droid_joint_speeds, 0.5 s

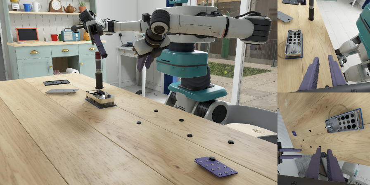R joints 85 48 -75 100 -57 68 -116, 450 -58 976, -9 73 -67, -32 -66 -68, 16. L joints 80 75 -76 109 -46 78 -52, 370 202 946, -15 -73 -67, -97 -4 26, 26. Torso joints 284. Base. Camera 849 1120 1112, -43 -86 -26, -90 45 0

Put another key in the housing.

[0.17, -0.38, -0.36, -0.18, -0.47, 0.17, 0.10, 0.92, 0.01, 0.04, -0.15, 0.34, -0.59, -0.06, 0.11, 0.80, 0.003, 0.000, 0.000, 0.000]
